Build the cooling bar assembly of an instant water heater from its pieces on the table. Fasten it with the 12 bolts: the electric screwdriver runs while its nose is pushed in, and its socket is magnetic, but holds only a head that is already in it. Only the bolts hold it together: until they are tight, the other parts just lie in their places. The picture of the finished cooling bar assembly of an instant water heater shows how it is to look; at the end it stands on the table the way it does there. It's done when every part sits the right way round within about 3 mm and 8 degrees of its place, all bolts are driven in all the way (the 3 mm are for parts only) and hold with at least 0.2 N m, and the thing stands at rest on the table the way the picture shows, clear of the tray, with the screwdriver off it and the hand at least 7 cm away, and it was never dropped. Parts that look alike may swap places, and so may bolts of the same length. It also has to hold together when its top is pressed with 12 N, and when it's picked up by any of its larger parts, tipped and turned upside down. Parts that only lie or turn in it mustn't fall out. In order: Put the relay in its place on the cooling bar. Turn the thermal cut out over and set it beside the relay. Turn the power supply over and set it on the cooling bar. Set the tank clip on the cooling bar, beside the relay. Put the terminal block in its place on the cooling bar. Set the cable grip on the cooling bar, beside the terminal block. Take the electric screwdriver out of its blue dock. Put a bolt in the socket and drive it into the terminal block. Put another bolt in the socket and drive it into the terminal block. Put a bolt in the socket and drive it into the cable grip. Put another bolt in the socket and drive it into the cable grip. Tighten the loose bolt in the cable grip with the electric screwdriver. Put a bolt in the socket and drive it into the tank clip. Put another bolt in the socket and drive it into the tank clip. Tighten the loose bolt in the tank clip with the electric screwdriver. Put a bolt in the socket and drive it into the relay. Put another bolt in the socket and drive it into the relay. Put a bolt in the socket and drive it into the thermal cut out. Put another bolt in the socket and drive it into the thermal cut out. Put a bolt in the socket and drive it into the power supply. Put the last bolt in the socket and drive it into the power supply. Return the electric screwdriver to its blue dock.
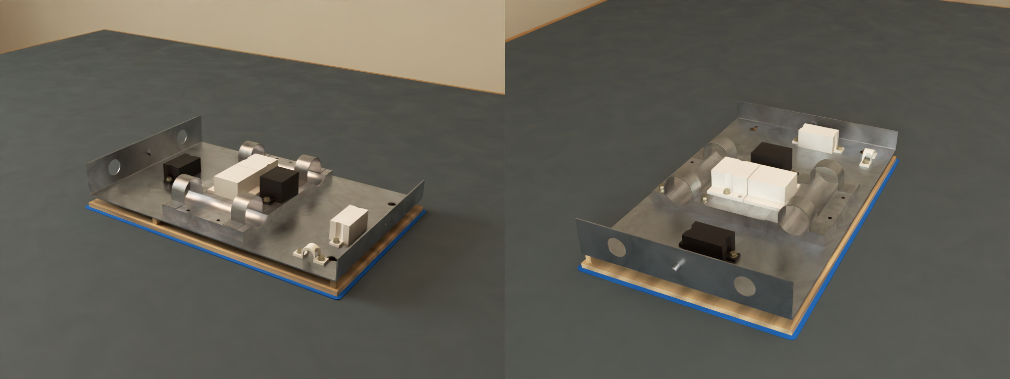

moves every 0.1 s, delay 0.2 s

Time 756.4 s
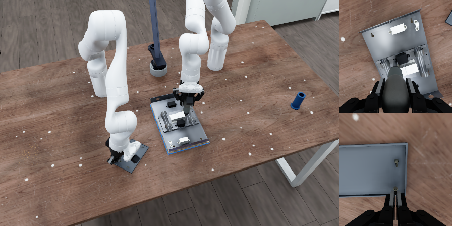C552 R448765391483598509451500413001e452626434 L524727439502600501400502502034e529612511

hold
hold
hold
L500505500
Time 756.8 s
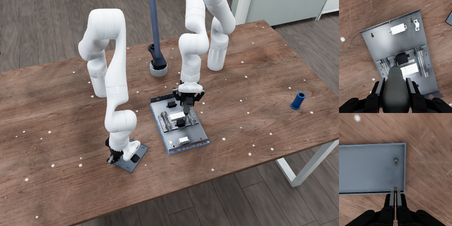C552 R448764390483598509451500413001e451625435 L524728439502600501400502502034e529612511

hold
hold
L501504501
hold
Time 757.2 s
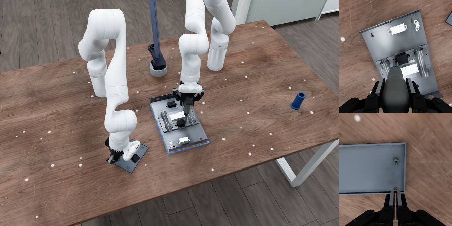C552 R448764390483598509451500413001e451625435 L524728439502600501400502502034e529612511

hold
hold
hold
hold
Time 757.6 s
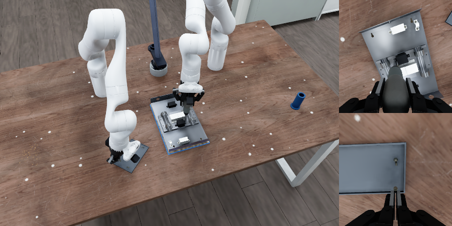C552 R448764390483598509451500413001e451625435 L524728439502600501400502502034e529612511

hold
L500505501
hold
hold
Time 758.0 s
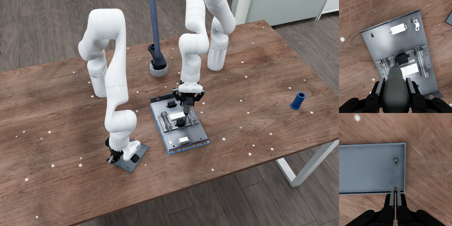C552 R448764390483598509451500413001e451625435 L524728439502600501400502502034e529612511

hold
hold
hold
hold
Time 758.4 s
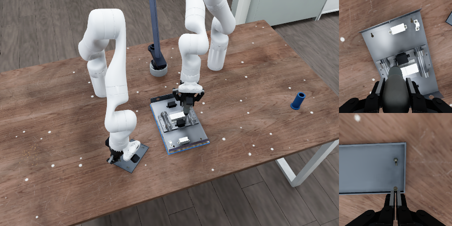C552 R448764390483598509451500413001e451625435 L524728439502600501400502502034e529612511

hold
hold
hold
hold
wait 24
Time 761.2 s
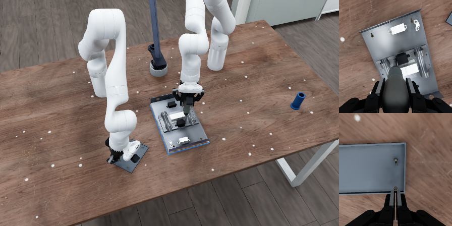C552 R448764390483598509451500413001e451625435 L524728439502600501400502502034e529612511

hold
hold
hold
hold
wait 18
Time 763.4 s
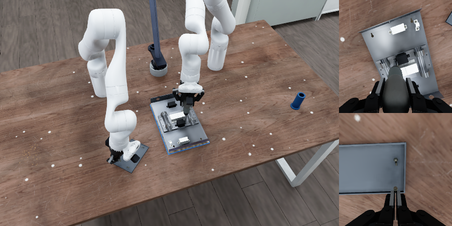C552 R448764390483598509451500413001e451625435 L524728439502600501400502502034e529612511

hold
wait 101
R501500501501499499500 L501503500
R502499503502497497500 L501500500
R503497506504494494500 L501497500
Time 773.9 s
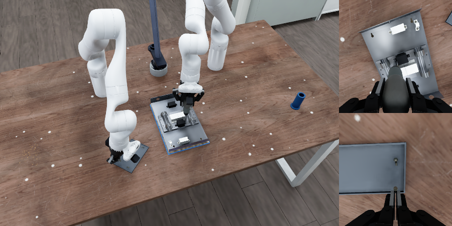C552 R448764390483598509451500413001e451625435 L524728439502600501400502502034e529612511

R505495510507490490500 L501492501
R507494514509487487500e462494490 L500485500
R508492517510485484500e448495486 L501477499
R509491520511483481500e438499483 L499478499
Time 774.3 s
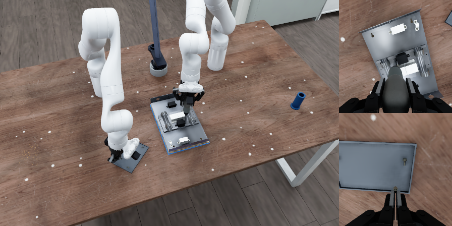C552 R450763394492599515462511408001e441623432 L524726440502600501400502502034e530611513

R510492521511482479500e434505481 L495479499
R511493521510482478500e433513479 L488479498
R511494521509482477500e431521479 L481481496
R511494521508482476500e430529478 L474483495
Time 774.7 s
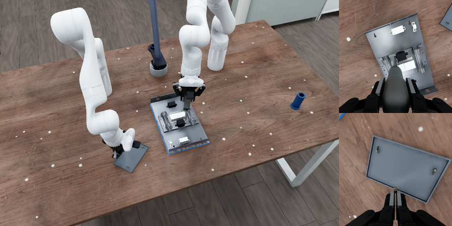C552 R455759402509596527487528405001e423623428 L523718439502600501400502502034e531610514

R511494521508483475500e431536479 L466486495
R512494521507484474500 L458488495
R512494521505484473500 L453492494
R512495523504484471500 L449492493
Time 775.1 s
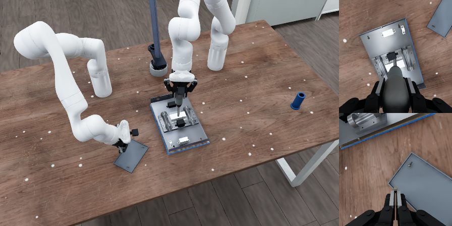C552 R460755412530585542523537410001e395633420 L512711437502600501400502502034e528611514

R511495524503485471500 L448494492
R511496524503487470500 L449496492e474524486
R511496522502489472500 L452498493
R508497518501491476500 L458499494
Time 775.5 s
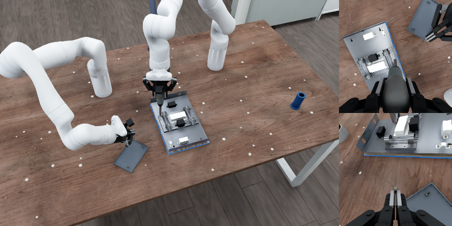C552 R464752422549567556556524421001e376649415 L492707435503600501400503502034e518618510

R507497514500493482500 L469500494
R504498509501496488500 L480501496
R503499506501498493500 L488501498
hold
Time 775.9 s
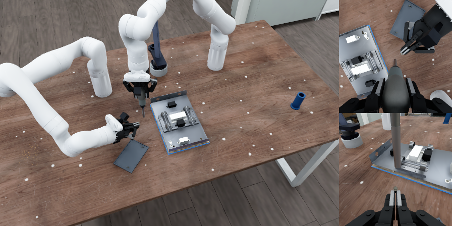C552 R468749430561547564571502430001e363667413 L474707432503600501400503502034e510628504

hold
hold
hold
hold
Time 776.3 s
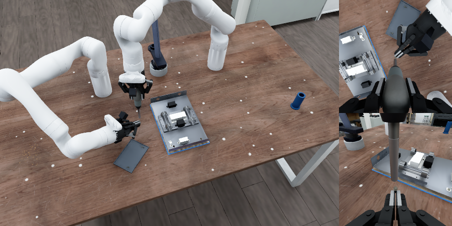C552 R468749432563543565573498431001e361672412 L471708432503600501400503502034e508630503

hold
hold
hold
hold
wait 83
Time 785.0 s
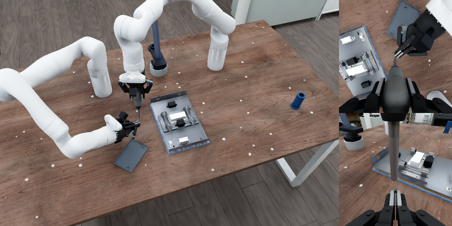C552 R468749432563543565573498431001e361672412 L471708432502600501400502502034e508630503

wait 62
L500500499
L499502497
L499505495
L499507496
L499506498
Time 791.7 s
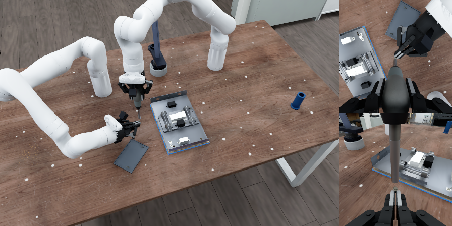C552 R468749432563543565573498431001e361672412 L471708431503600501400503502034e508631502

L500505500
L500504501
L501501501
R500499500
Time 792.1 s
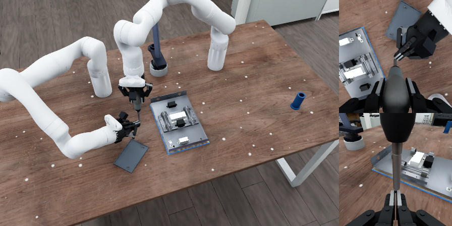C552 R468749432563543565573498431001e361672412 L471711430502600501400502502034e508632501

hold
L499500501
L498501501
L497501501
L498501499
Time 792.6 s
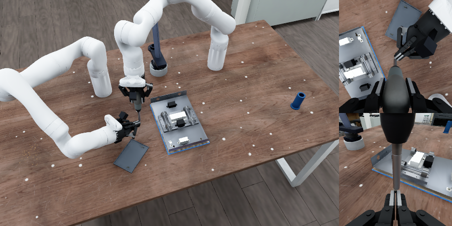C552 R468749432563543565573498431001e361671412 L471711430502600501400502502034e508631502

L499500498500499500500
L501500499500494501500
L502500500500488501500
L501500501500481500500
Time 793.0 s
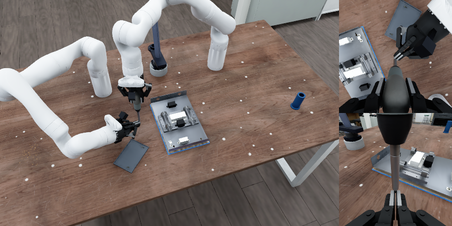C552 R468749431563543565573498431001e361671412 L470711430503600501400503501034e507632501

L500501501500476500500
L500501500499474500500
L500500500500474500500e492505504
L500500499500474500500
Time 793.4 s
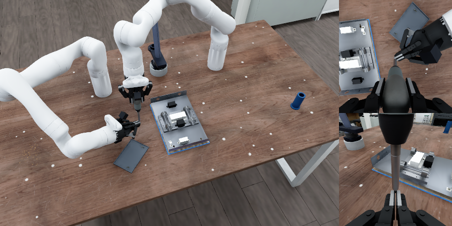C552 R468749432563543565573498431001e361672412 L471712431502600502403502476034e507632502

L500501500500474500500
L499499500500474500500
L499500500500473500500
L500500500500473500500
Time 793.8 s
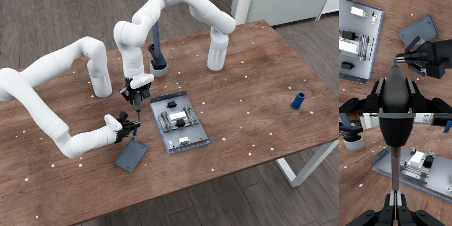C552 R468749432563543565573498431001e361671412 L471712432501600502419502441034e504634504

L500500500500474500500
L500499500500474500500
L500499500500474500500
L500499500500474500500
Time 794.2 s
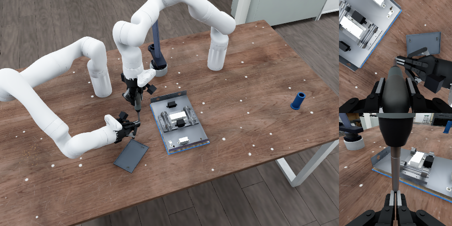C552 R468749432563543565573498431001e361671412 L471712433500600503448502414034e502635504

L500500500500474500500
L500500500500473500500
L500500500500475500500
L500500500500485500500
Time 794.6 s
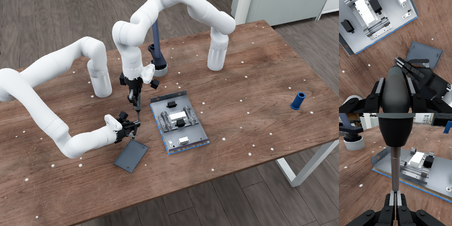C552 R468749432563543565573498431001e361671412 L471712434499600502484502401034e501636505

L500500500500495500500
L500500500500499500500
hold
hold
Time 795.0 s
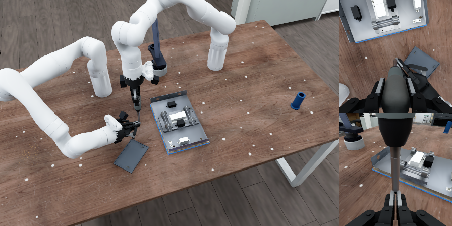C552 R468749432563543565573498431002e361671412 L470712435499600502508502400034e500637505

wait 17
R500500500500500500514
R500500500500500500504
hold
hold
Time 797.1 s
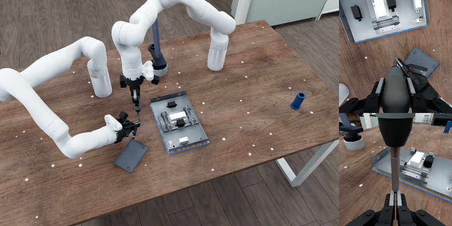C552 R468749432563543565573498431004e361671412 L470712435499600502509502400034e500637505

hold
R499500499 L500497500
R498499498 L500496500
R497498496 L501494500
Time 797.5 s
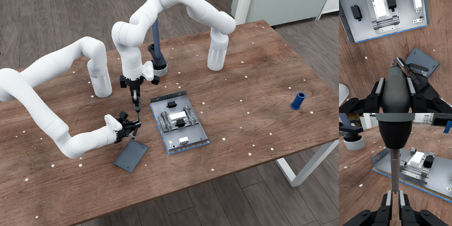C552 R468749432563543565573498431010e361671412 L470712435499600502509502400034e500637505

R495496493 L501493500
R494495492498499499500 L506492500
R493495491496498499500 L512493501
R495497490492496498500 L523496502e504489510
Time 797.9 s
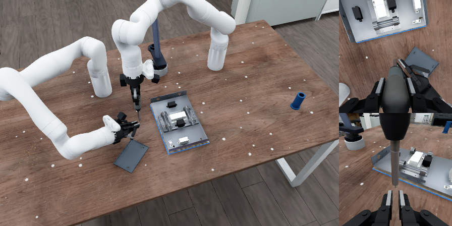C552 R466748429563543565573498431010e361671413 L470710435499600502508502400034e500637505

R498499490488493497503 L531500504
R501502492483490496500 L541505505
R504504492478488496500 L549508506
R505505492476486496496 L553512506
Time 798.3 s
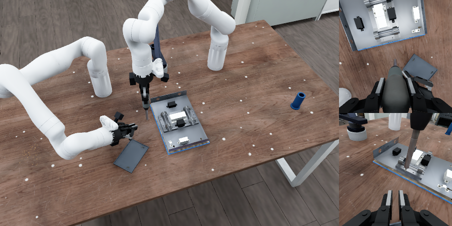C552 R465747426559550563577486438012e361668414 L481710436498600502508502400034e503632509

R507506492475483496500 L551512507500500499500
R507507492475482497500 L543512506
R508507492475481497500 L535511505
R507507492476480498500 L525508503
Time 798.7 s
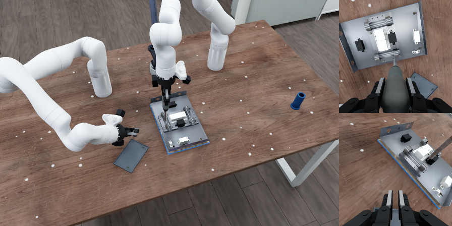C552 R466750423550567555587464466008e365661414 L502715438498600502508502400034e509623513

R506507492477479499500 L516505502
R506506492478479500500 L508502501
R506507493479478501500
R506507492480477502500
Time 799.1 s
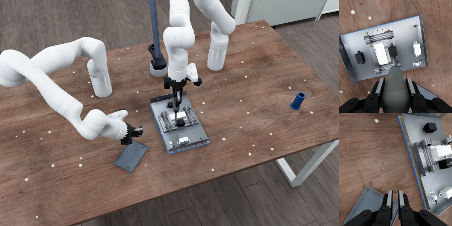C552 R468755420536584540589457512008e375652414 L512719440499600502508502400034e513620514

R506507492481476503500
R506507492482475504500
R507507493482475505500
R506507493483475506500
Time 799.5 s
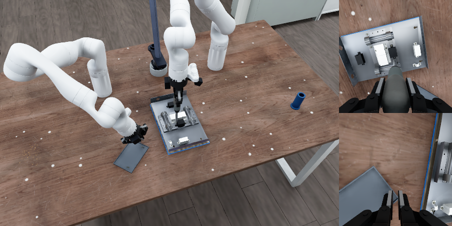C552 R470758417523594527581466548008e384647413 L512718440499600502508502400034e513620514

R505507493485475507500
R504506493487478507500
R504505494490482506500
R503504497493487505500
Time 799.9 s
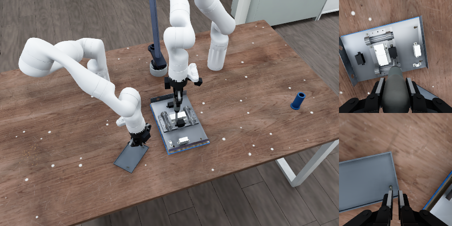C552 R471762413507599510559487580008e398641413 L512718440499600502508502400034e513620514

R502502498495492504500
R501501499497496502500
hold
hold
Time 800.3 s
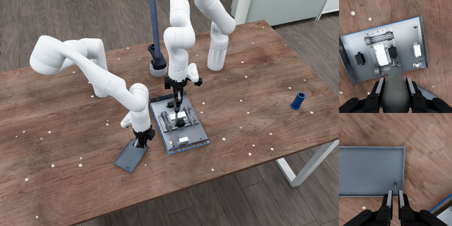C552 R472763411500600502545499589008e407639413 L512718440499600502508502400034e513620514

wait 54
L500500501
L500502501e496502501
L500504501
L500509501
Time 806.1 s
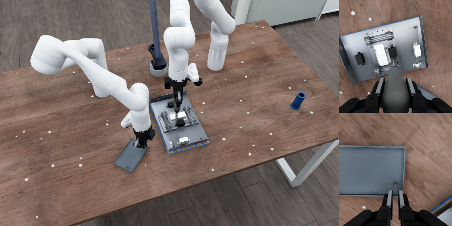C552 R472764411500600501544499590008e408639413 L512719440499600502508502400034e513620514

L500511501
L500511501
L500508500
L500505500
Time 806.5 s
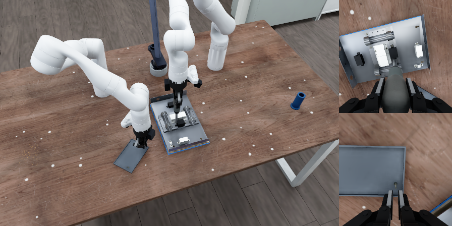C552 R472764411500600501544499590008e408639413 L512722440499600502508502400034e511621514

L500503500
L500501499
L500502500
L500501500
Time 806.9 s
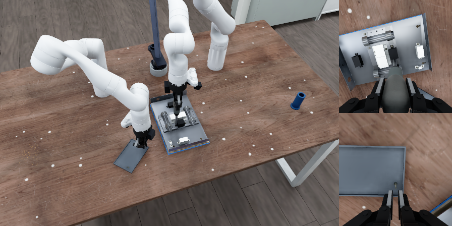C552 R472764411500600501544499590008e408639413 L512725440499600502508502400034e511622514

L500501501
hold
hold
hold
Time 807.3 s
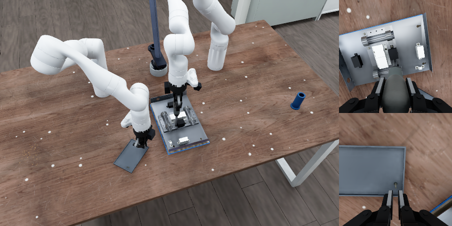C552 R472764411500600501544499590008e408639413 L512726440499600502508502400034e511622513

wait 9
L501500500
L501501500
L500502500
hold
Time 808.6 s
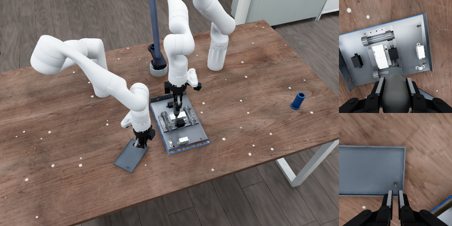C552 R472764411500600501544499590008e408639413 L512726440499600502508502400034e511622513

hold
hold
hold
hold
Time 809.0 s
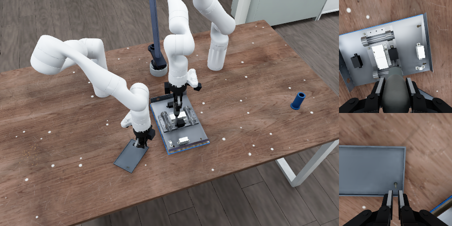C552 R472764411500600501544499590008e408639413 L512726440499600502508502400034e510622513

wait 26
R499501500499499498500 L500502500
R499502500497498495500 L500503500
R499504500496498491500 L500504500
R500506500495497488500 L500505500
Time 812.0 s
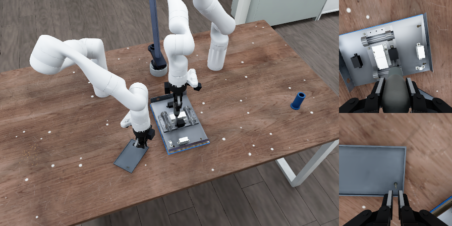C552 R471764411502600500543499590008e407639413 L512726440499600502508502400034e510622513

R498506500495497489500 L500506500
R499506501496497492500
R500505501
R500505500 L501504500
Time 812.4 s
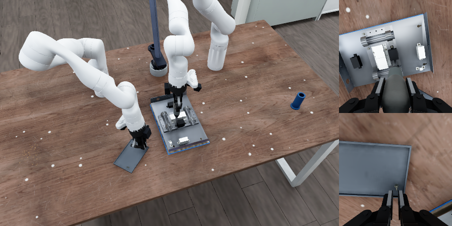C552 R471767411516599494540499592008e399637415 L512727440499600502508502400034e510622513

R500504500500500499500
hold
hold
R501501501500500500492
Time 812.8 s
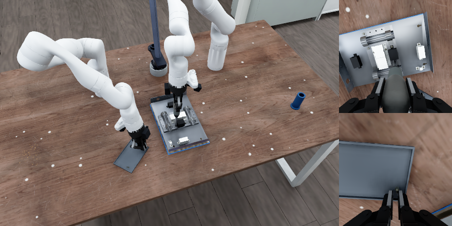C552 R471769411519598493539500592008e398637415 L512727440499600502508502400034e510622513

hold
hold
hold
hold
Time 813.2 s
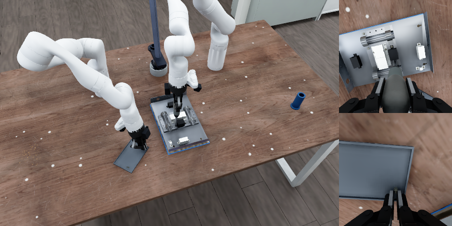C552 R472769411519598493539500592002e398638415 L512727440499600502508502400034e510622513

hold
hold
L500504500
hold
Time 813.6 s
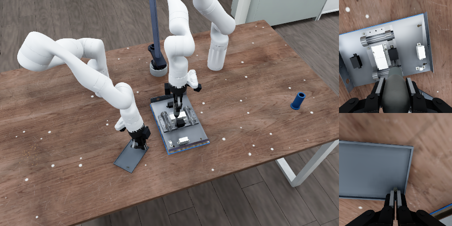C552 R472769411519598493539500592002e398638415 L512727440499600502508502400034e510622513

R500498500
R499494500
R500489500 L500504500
R500488500
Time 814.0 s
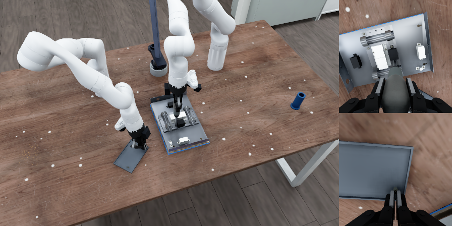C552 R471768411519598493539500592002e398637416 L512727440499600502508502400034e510623513

R500492499
R500497499 L500504501
hold
L500504500
